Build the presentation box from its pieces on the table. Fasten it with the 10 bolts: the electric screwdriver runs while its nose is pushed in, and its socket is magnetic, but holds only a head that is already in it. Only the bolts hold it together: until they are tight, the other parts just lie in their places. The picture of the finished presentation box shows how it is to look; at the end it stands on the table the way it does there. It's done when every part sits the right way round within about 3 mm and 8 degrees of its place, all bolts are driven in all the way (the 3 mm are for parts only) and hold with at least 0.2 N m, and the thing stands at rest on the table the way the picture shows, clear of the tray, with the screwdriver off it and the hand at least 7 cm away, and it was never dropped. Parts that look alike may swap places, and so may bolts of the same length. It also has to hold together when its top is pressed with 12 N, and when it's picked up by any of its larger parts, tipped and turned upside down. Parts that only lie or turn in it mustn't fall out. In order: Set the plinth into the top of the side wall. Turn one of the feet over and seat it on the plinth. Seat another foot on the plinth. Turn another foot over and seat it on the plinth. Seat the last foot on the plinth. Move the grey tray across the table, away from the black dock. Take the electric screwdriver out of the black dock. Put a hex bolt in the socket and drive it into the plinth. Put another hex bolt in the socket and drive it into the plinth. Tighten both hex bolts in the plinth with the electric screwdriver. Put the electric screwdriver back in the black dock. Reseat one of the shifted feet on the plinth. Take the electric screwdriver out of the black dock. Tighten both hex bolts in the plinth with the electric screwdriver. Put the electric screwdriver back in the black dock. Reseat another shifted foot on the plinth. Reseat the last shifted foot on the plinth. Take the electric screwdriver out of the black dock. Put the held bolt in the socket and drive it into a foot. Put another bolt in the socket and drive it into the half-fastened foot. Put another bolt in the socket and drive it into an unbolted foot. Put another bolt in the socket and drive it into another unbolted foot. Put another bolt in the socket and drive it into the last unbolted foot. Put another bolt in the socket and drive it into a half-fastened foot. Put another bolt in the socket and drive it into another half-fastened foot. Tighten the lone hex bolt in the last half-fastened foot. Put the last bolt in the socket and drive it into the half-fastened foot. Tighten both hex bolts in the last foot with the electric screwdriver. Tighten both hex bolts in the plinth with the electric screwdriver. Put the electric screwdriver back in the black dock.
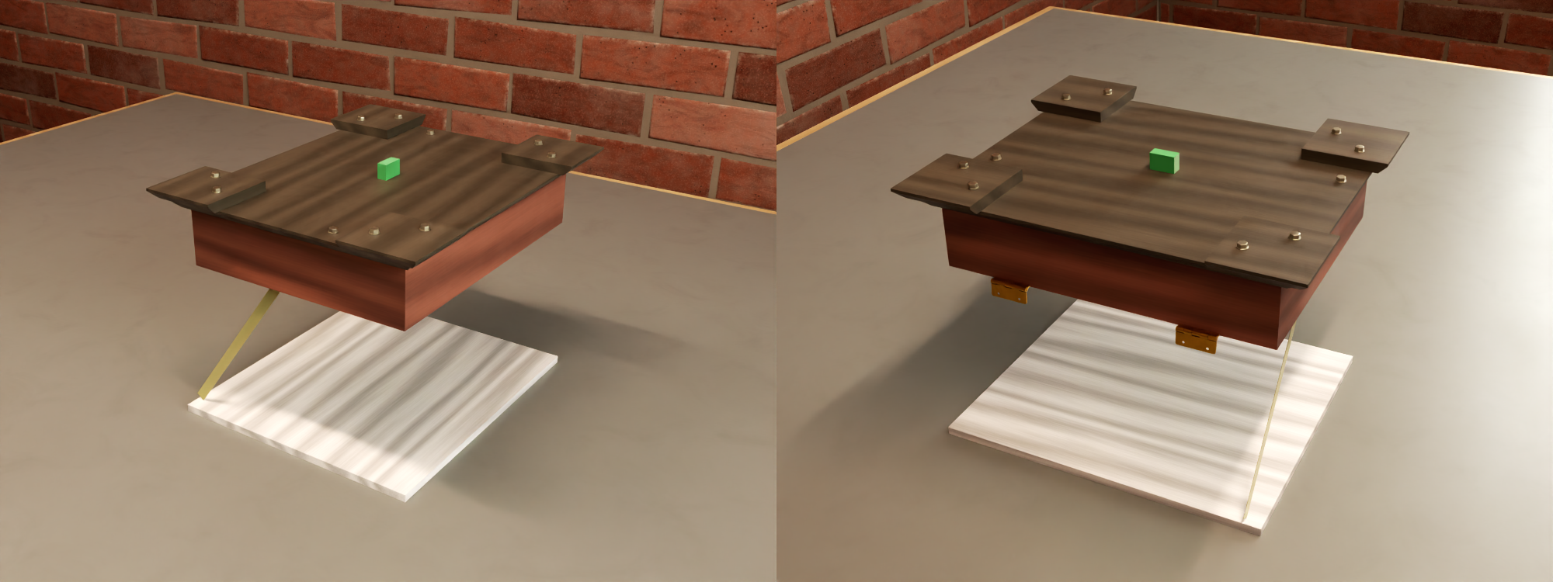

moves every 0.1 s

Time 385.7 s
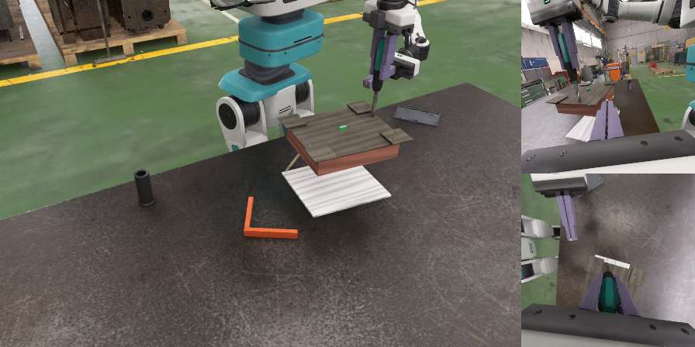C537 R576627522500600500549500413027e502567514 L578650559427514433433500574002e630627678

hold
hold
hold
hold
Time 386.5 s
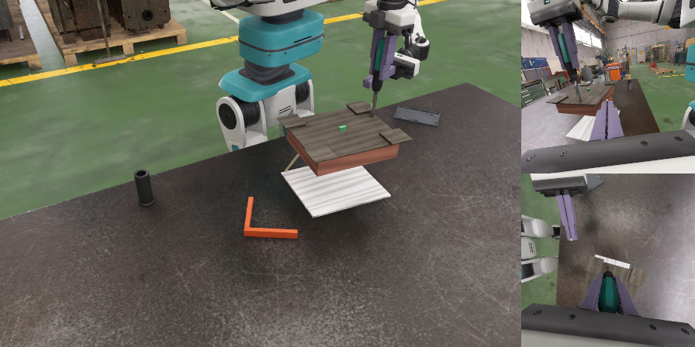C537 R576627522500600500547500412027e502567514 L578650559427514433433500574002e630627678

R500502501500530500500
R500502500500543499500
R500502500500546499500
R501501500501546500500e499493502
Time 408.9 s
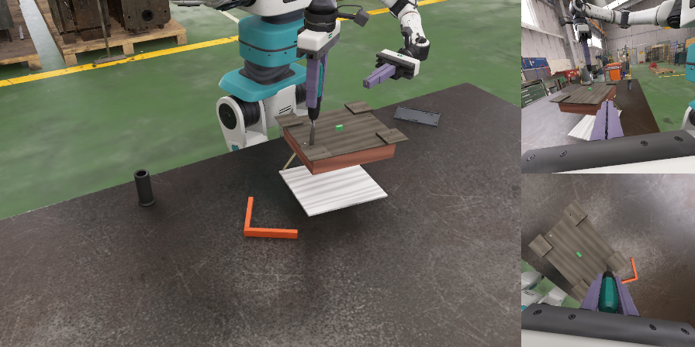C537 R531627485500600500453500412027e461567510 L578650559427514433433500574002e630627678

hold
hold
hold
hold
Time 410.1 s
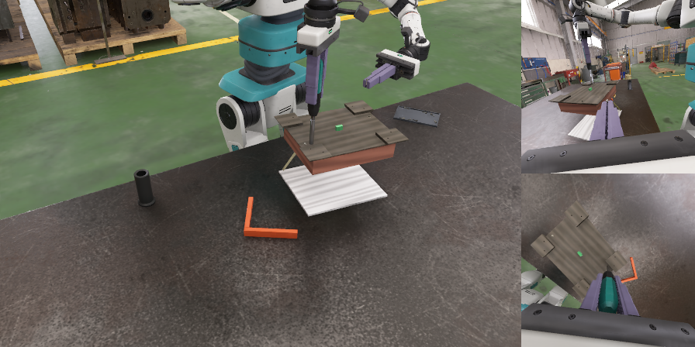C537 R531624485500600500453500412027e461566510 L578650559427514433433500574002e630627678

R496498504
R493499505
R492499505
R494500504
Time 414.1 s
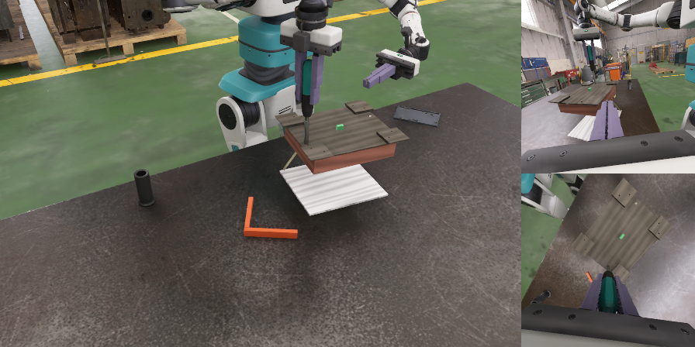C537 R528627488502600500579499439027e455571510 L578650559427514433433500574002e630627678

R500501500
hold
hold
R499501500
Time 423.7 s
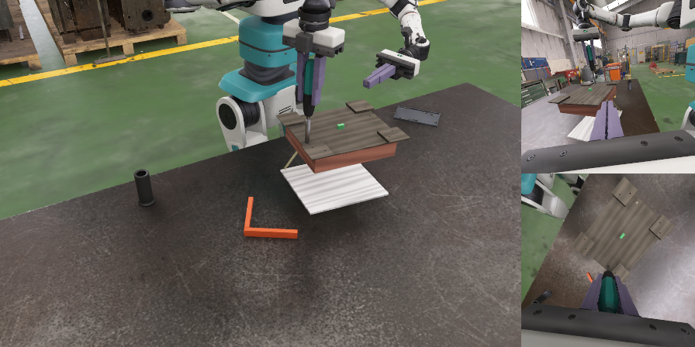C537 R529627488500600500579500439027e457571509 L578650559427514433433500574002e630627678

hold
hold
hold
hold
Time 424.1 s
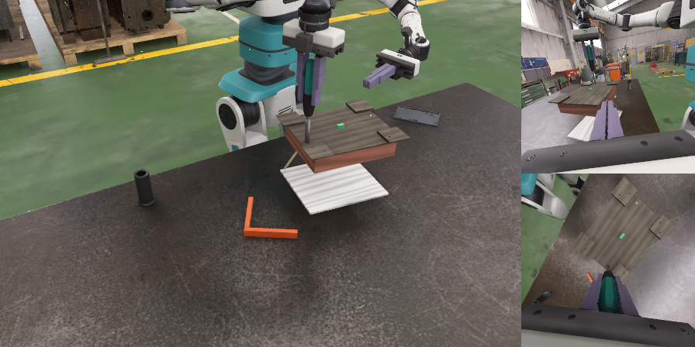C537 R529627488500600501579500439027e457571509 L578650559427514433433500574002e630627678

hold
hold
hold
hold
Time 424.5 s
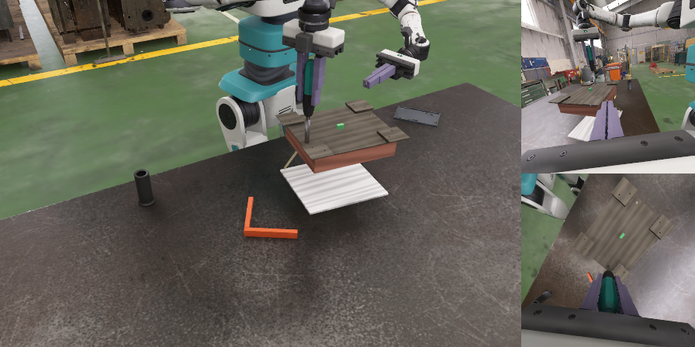C537 R528627488500600500579500439027e457571509 L578650559427514433433500574002e630627678

R500500500
hold
hold
hold
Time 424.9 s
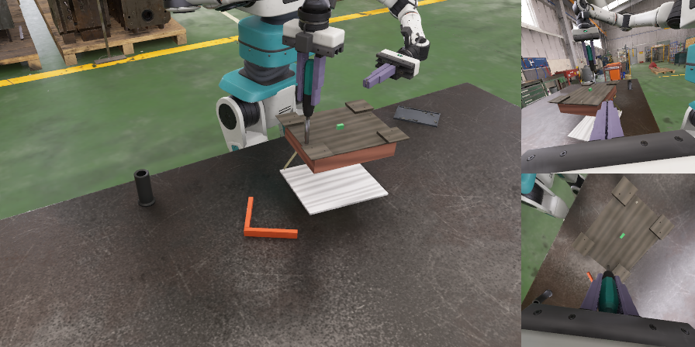C537 R528627488500600499579500439027e457570509 L578650559427514433433500574002e630627678

hold
hold
hold
hold
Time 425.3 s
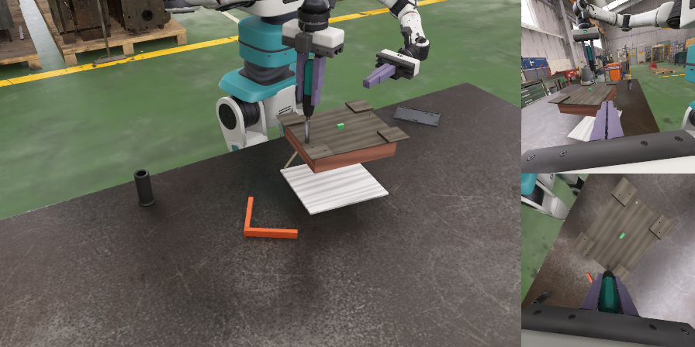C537 R529627488500600500579500439027e457571509 L578650559427514433433500574002e630627678

R500501500
hold
hold
R500500500
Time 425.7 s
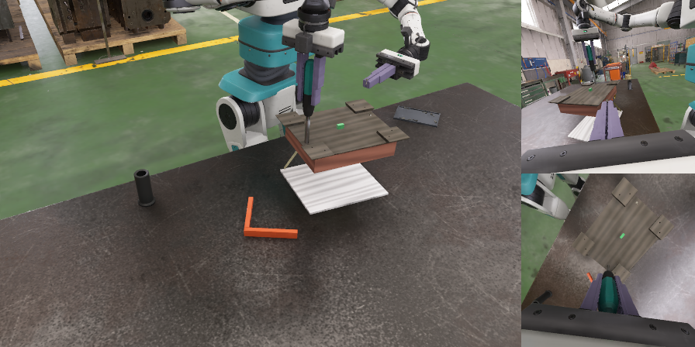C537 R528627488500600501579500439027e457571509 L578650559427514433433500574002e630627678

hold
hold
R500501500
R500500500
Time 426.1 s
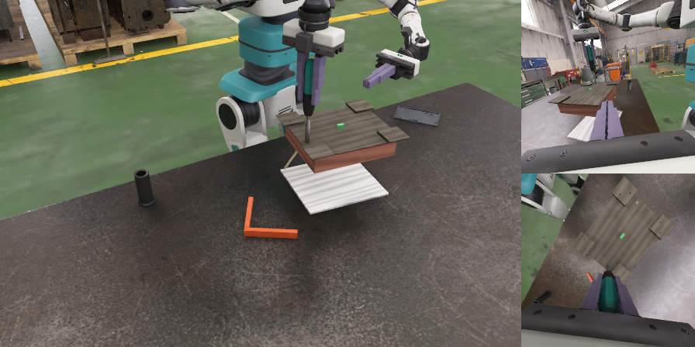C537 R529627489500600501579500439027e457571509 L578650559427514433433500574002e630627678

hold
R500500499
hold
hold
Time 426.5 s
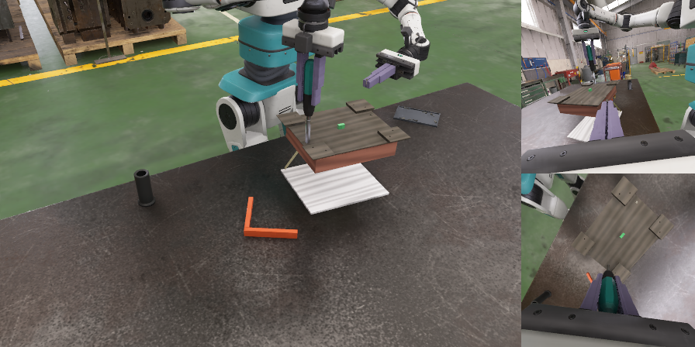C537 R529627488501600500579499439027e456571510 L578650559427514433433500574002e630627678

hold
hold
hold
R499501500
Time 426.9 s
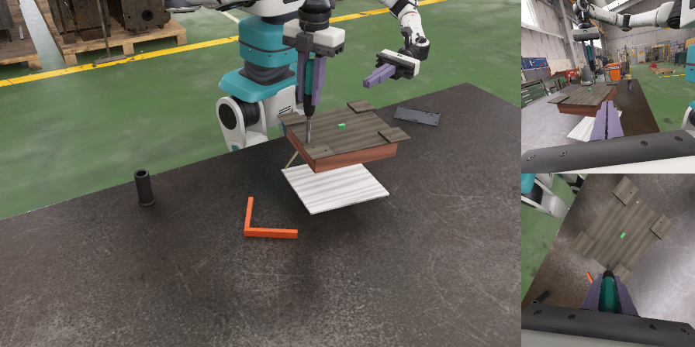C537 R529627488500600501579500439027e457571509 L578650559427514433433500574002e630627678

R499500500
hold
hold
hold
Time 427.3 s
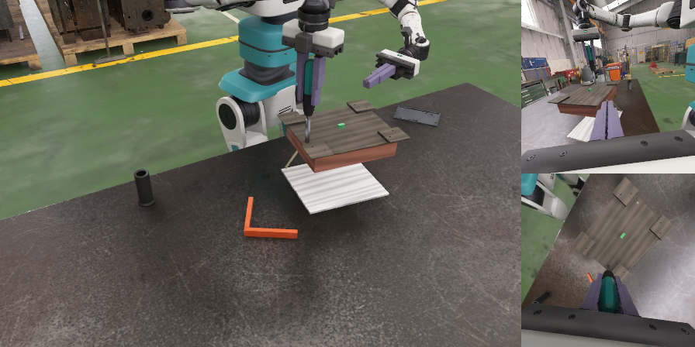C537 R529628489501600501579500439027e457571509 L578650559427514433433500574002e630627678

hold
hold
hold
hold
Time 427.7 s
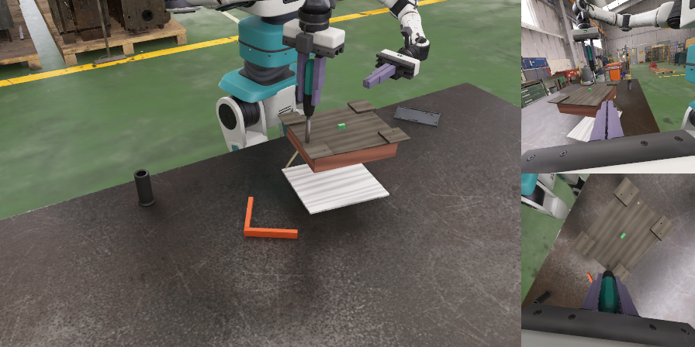C537 R529627489500600502579501439027e457571509 L578650559427514433433500574002e630627678

hold
hold
hold
hold
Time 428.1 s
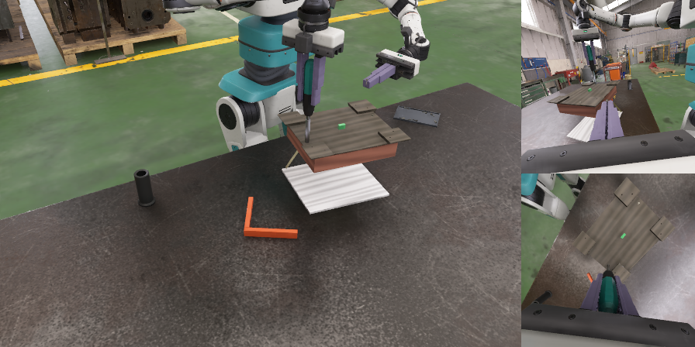C537 R528627489500600501579501439027e457571509 L578650559427514433433500574002e630627678

hold
hold
hold
R500501499
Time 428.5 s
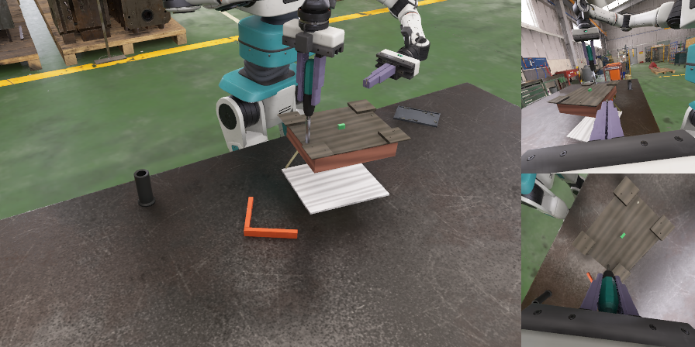C537 R529627489500600500579500439026e457571509 L578650559427514433433500574002e630627678

R500500499
hold
hold
hold
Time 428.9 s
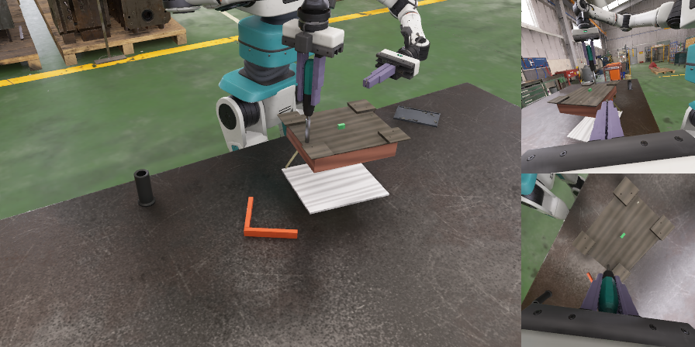C537 R528627489500600500579500439027e457571509 L578650559427514433433500574002e630627678

hold
hold
hold
hold
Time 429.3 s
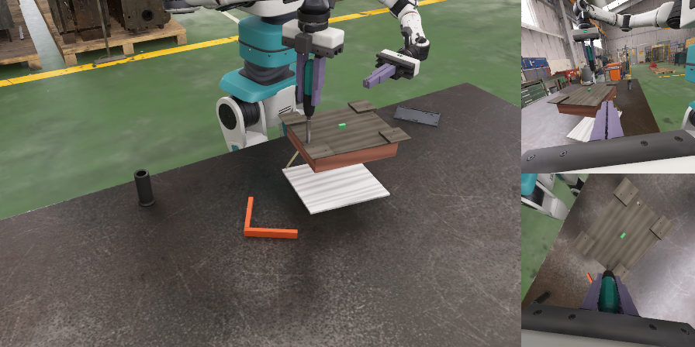C537 R529627488501600501579500439027e456571509 L578650559427514433433500574002e630627678

hold
hold
hold
hold
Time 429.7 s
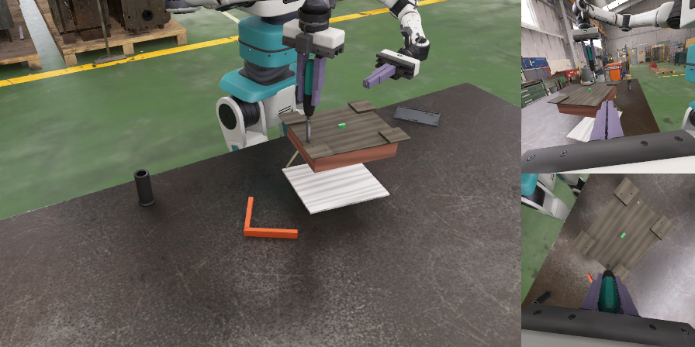C537 R529627488500600502579501439027e457571509 L578650559427514433433500574002e630627678

hold
hold
hold
hold
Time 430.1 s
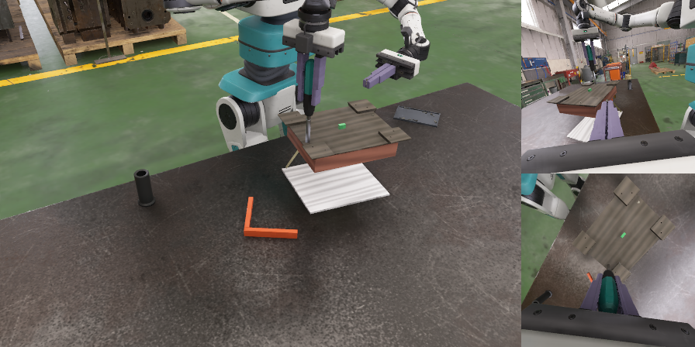C537 R529627489500600501579501439027e457571509 L578650559427514433433500574002e630627678

hold
hold
hold
hold
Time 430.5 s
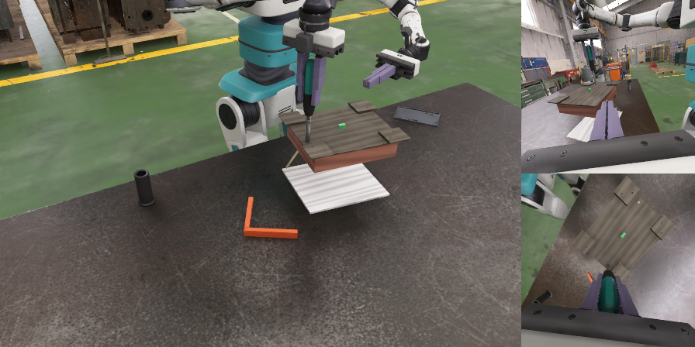C537 R529627489499600500579501439027e457571509 L578650559427514433433500574002e630627678

hold
hold
hold
hold
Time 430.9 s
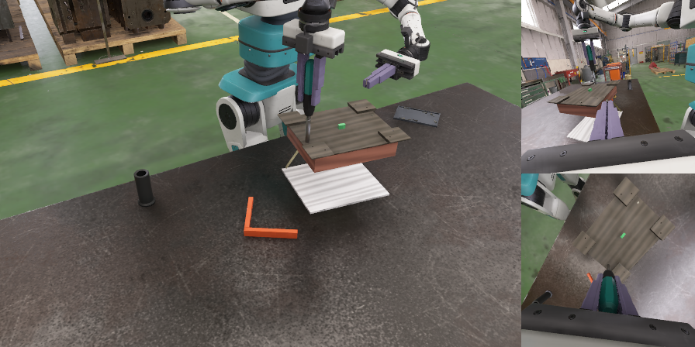C537 R529627489500600501579500439027e457571509 L578650559427514433433500574002e630627678

hold
hold
R500501500
R500500500
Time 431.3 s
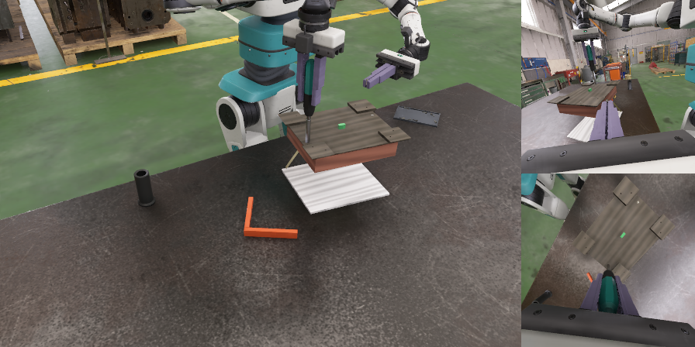C537 R529627489500600501579500439027e457571509 L578650559427514433433500574002e630627678

R500502500
R500506500
R500507501
R500507500
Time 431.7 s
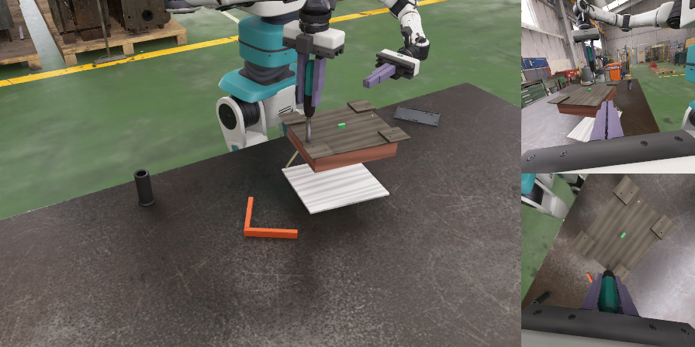C537 R529629489500600500580500440027e457571509 L578650559427514433433500574002e630627678

R500504499
R499501498
R499497498
hold
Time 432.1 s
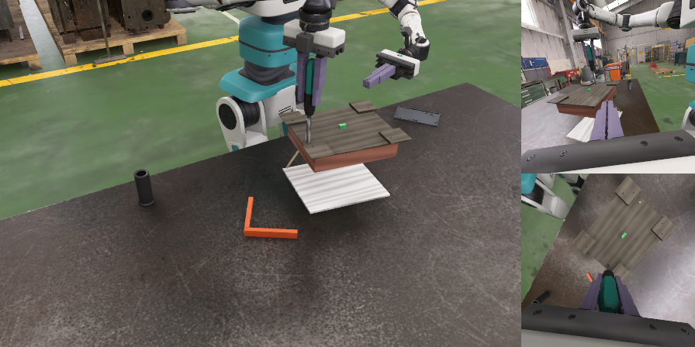C537 R529628489500600500579500439028e457571509 L578650559427514433433500574002e630627678

hold
hold
hold
hold
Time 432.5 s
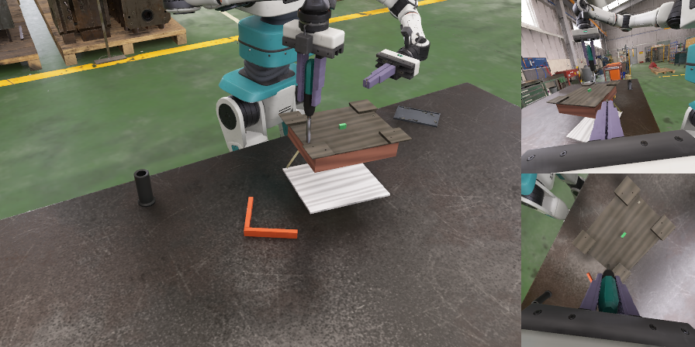C537 R529628489500600500579500439028e457571509 L578650559427514433433500574002e630627678

hold
R500501500
hold
hold
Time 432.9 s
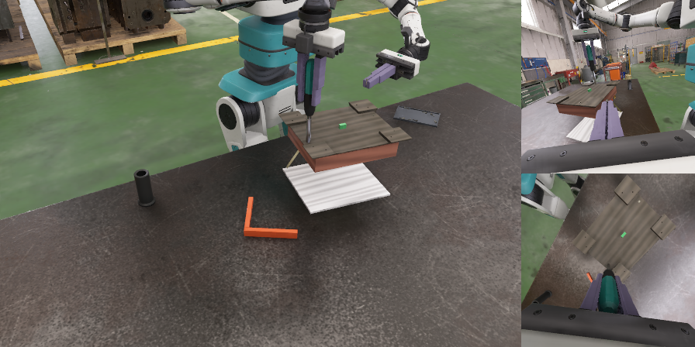C537 R529628489500600500579500439027e457571509 L578650559427514433433500574002e630627678

hold
hold
hold
hold
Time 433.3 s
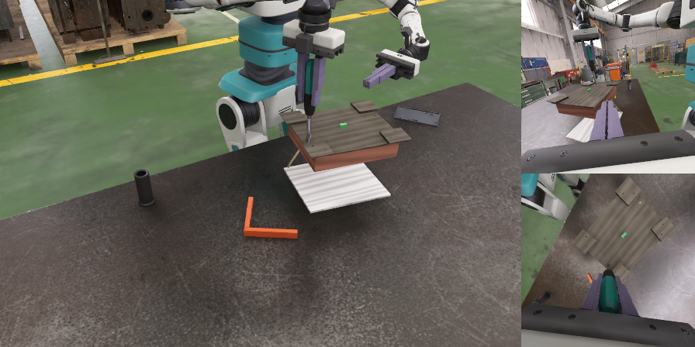C537 R529628489500600501579501439027e457571509 L578650559427514433433500574002e630627678

hold
hold
R499502499
R499501500
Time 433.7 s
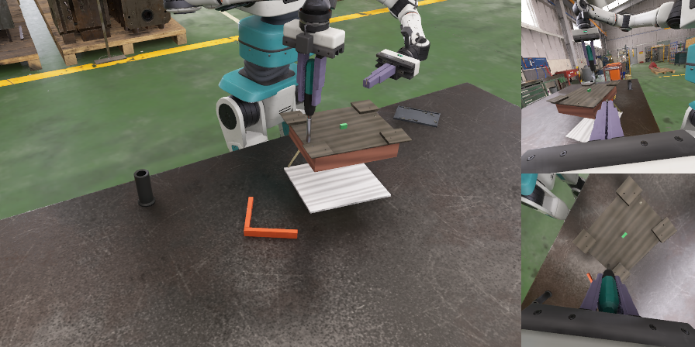C537 R529628489500600501579500439027e457571509 L578650559427514433433500574002e630627678

R499502499
R500501499
hold
hold
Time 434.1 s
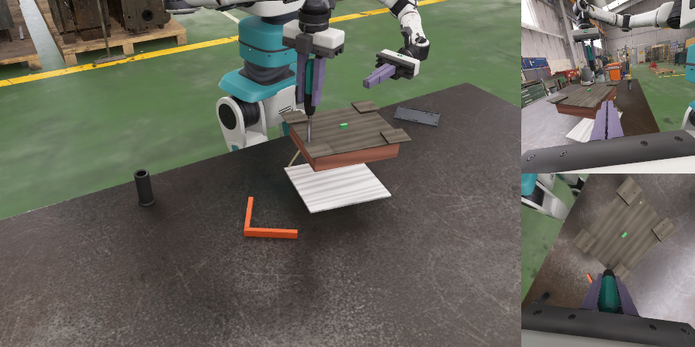C537 R529628489501600501579500439027e457571509 L578650559427514433433500574002e630627678

hold
hold
hold
hold
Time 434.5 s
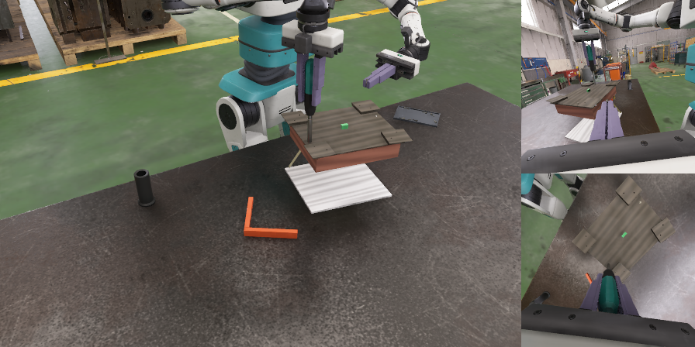C537 R529628489502600499579498439027e456571509 L578650559427514433433500574002e630627678

hold
hold
hold
hold
